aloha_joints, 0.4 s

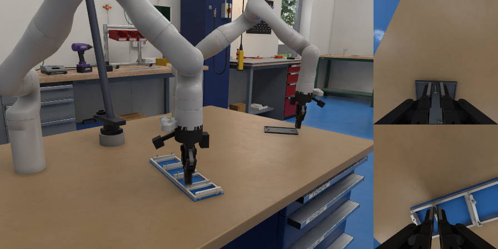R joints 23 48 -15 87 16 47 12, 511 -49 49, 0 -1 -100, -83 56 0, 6. L joints -65 54 -33 82 32 58 167, 415 723 45, -6 -4 -100, 61 -80 0, 13. Camera 1093 -584 408, -71 65 -26, 67 74 1
[-1.133, 0.940, -0.567, 1.434, 0.554, 1.004, 2.910, 0.15, 0.401, 0.836, -0.269, 1.518, 0.278, 0.827, 0.202, 0.07]

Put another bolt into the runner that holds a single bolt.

[-1.133, 0.940, -0.567, 1.434, 0.555, 1.005, 2.910, 0.15, 0.483, 0.823, -0.136, 1.523, 0.146, 0.809, -0.195, 0.00]
